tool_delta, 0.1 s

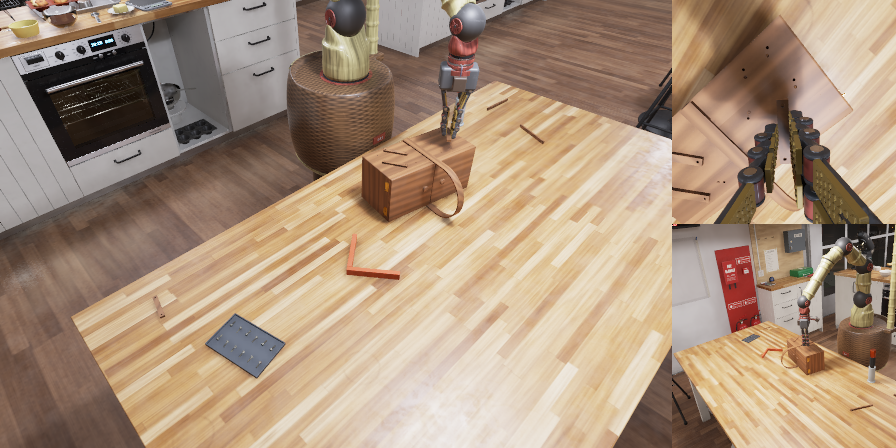R 297 618 1068, -1 100 -1, 99 1 -12, 10. Base. Camera 1587, -2 67 74, 100 2 0

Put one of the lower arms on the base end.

R519511513500501501490 B500500500
